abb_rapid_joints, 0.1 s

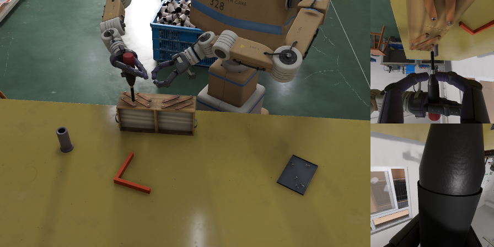R joints 68 38 -81 81 3 18 -18, 593 -76 1071, 51 86 1, -86 51 0, 0, tips 0 24 142, 0 31 157. L joints 69 10 -80 100 -32 -52 4, 492 -87 982, 66 -56 -50, 64 76 0, 11, tips 0 14 130, 0 -14 131. Torso joints 496. Base. Camera 1282 575 1781, -60 -39 -70, -56 83 1
T_ROB_R: MoveAbsJ [68.1,37.6,-81.1,80.7,3.4,18.0,-17.9], vmax, fine, tool0;
T_ROB_R: g_MoveTo 0.0;
T_ROB_R: Set_thumb [0.0,24.3,142.4];
T_ROB_R: Set_index [0.0,30.8,157.5];
T_ROB_L: MoveAbsJ [69.2,10.5,-79.6,99.5,-32.1,-51.7,4.1], vmax, fine, tool0;
T_ROB_L: g_MoveTo 11.1;
T_ROB_L: Set_thumb [0.0,14.0,129.8];
T_ROB_L: Set_index [0.0,-13.6,130.6];
Set_torso [496.0];
Set_base [0.0,0.0,0.0];

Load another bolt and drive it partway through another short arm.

T_ROB_R: MoveAbsJ [68.1,37.6,-81.3,80.7,3.2,18.0,-18.0], vmax, fine, tool0;
T_ROB_R: Set_thumb [10.0,57.2,108.4];
T_ROB_R: Set_index [-9.0,-31.1,134.6];
T_ROB_L: MoveAbsJ [69.1,10.3,-79.5,99.6,-32.3,-51.9,4.2], vmax, fine, tool0;
T_ROB_L: Set_thumb [0.0,14.1,129.8];
T_ROB_L: Set_index [0.0,-13.6,130.9];
